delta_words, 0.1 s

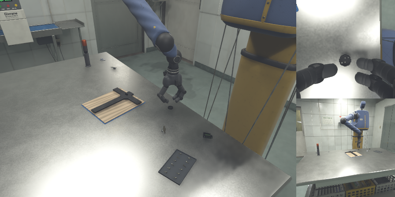R 131 619 942, 1 100 0, 91 -1 41, 33, tips 0 -26 161, 15 29 165, -15 29 165. Base. Camera 669, 0 54 84, 100 0 0

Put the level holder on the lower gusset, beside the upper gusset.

R right 1 down 13 away 1 ccw 22 close 3t500496500i500500497m500500497 B500500500
